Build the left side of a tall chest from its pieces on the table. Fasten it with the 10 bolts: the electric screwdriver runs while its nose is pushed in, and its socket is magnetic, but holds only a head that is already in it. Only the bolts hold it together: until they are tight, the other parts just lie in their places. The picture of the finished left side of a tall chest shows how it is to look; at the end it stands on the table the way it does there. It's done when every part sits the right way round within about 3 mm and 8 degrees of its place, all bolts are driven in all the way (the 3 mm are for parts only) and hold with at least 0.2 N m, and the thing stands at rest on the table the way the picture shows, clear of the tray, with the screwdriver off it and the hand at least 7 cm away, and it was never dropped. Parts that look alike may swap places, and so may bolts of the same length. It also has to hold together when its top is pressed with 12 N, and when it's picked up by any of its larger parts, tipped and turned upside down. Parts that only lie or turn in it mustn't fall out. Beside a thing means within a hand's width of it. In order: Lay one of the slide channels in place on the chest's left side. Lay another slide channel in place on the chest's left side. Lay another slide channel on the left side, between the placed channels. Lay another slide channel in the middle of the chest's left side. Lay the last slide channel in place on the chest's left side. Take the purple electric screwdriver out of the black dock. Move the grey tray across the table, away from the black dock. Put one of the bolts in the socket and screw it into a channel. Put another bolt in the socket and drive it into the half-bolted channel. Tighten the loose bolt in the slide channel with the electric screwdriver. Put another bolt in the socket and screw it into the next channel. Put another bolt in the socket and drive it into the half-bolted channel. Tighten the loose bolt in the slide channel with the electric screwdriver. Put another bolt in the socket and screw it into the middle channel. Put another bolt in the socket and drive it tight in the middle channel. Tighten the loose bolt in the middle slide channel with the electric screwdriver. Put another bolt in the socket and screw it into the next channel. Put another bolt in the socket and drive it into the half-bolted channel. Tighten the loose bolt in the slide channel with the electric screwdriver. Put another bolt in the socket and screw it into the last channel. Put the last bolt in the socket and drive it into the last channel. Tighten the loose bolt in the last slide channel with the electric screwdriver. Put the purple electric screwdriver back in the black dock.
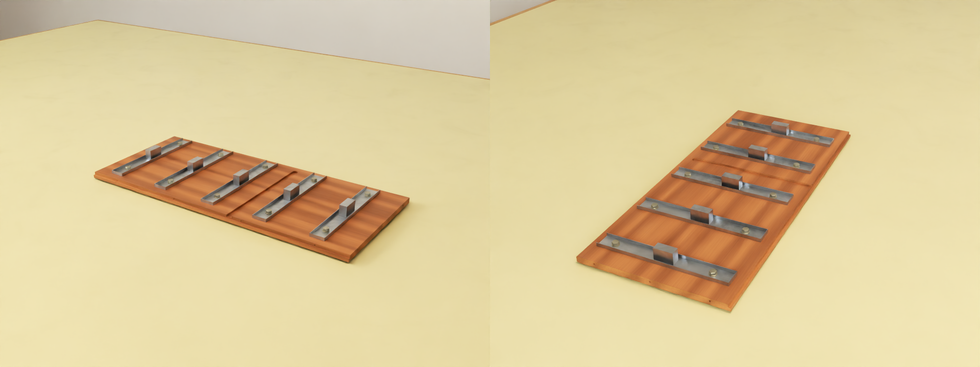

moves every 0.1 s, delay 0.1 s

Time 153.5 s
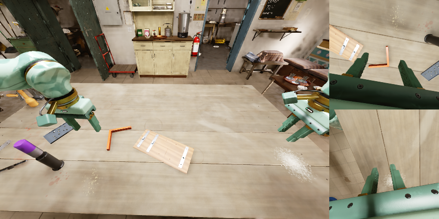C543 R600581303501600500502500600028e636534240 L427586312500600501400500504070e373520265

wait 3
B500502500
B500506500
B501512500
B501518500
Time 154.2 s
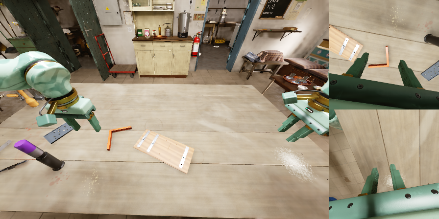C543 R600581303501600500502500600028e635534240 L427586312500600500400500504070e372520265

B501524500
B502530500
B502535500
B502540500
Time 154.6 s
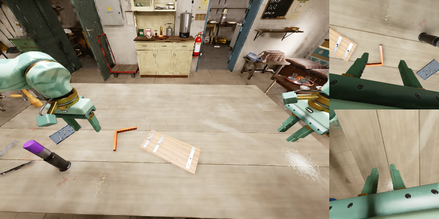C543 R600581303501600500502500600028e635534240 L427586312500600501400500504070e372520265

B503545500
B503550500
B503553500
B504557500
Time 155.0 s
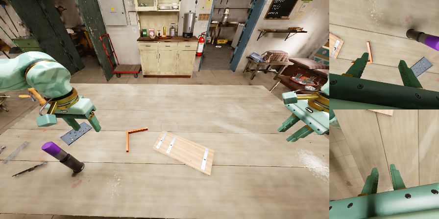C543 R600581303501600500502500600028e636534240 L427586312500600500400500504070e373520265

B504560500
B504562500
B504564500
B504566500
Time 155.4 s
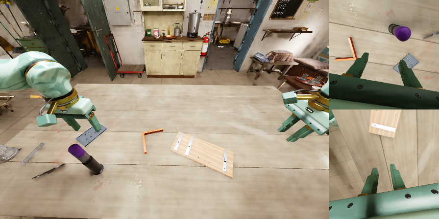C543 R600581303501600500502500600028e636534240 L427586312500600500400500504070e373520265

B504567500
B504567500
B504567500
B504566500
